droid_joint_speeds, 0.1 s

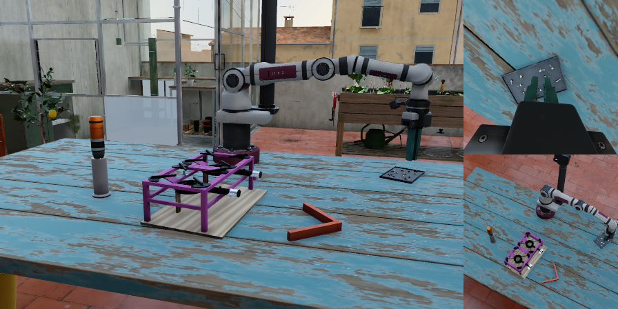R joints -83 76 23 -29 97 13, 70 575 73, 0 0 -100, 64 -76 0, 10. Camera 1343 339 364, -94 -25 -24, -26 97 1

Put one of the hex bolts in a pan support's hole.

[0.00, -0.01, 0.02, 0.01, -0.02, 0.01, 0.82]
